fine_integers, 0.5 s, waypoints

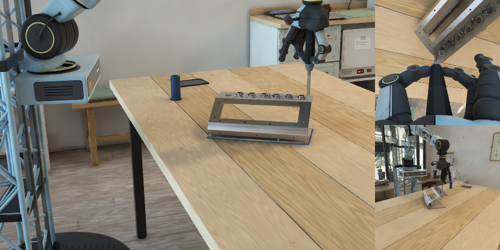R 847 -5 232, -1 6 -100, -42 90 6, 21, tips 0 -26 158, 30 95 177, 0 19 160, -30 95 176. Camera 408 -1680 579, 3 95 -31, 100 -4 -3
84670,-478,23230,-6824,30641,994,2136,0,-2598,15790,3034,9491,17653,0,1868,16018,-3035,9458,17625

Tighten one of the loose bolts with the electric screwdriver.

84670,-470,22830,-6823,30633,987,710,0,-1404,15169,3034,9515,17644,0,-123,14888,-3034,9463,17594
